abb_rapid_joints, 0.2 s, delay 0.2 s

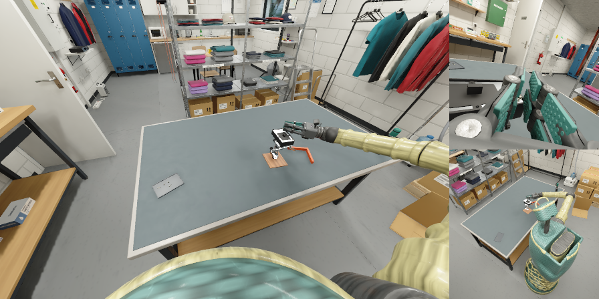R joints 107 76 49 88 25 -55 60, 778 -485 231, 50 87 2, 87 -50 0, 10. Torso joints 604. Base. Head -10 42. Camera 133 -15 699, 73 -13 -67, -17 -99 0
MoveAbsJ [107.4,76.1,49.4,88.0,24.7,-55.4,60.0], vmax, fine, tool0;
g_MoveTo 10.4;
Set_torso [604.0];
Set_base [0.0,0.0,0.0];
Set_head [-9.8,42.1];

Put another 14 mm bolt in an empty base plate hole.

MoveAbsJ [107.8,76.3,49.4,88.2,24.2,-55.2,60.5], vmax, fine, tool0;
g_MoveTo 10.6;
Set_head [-9.9,42.1];
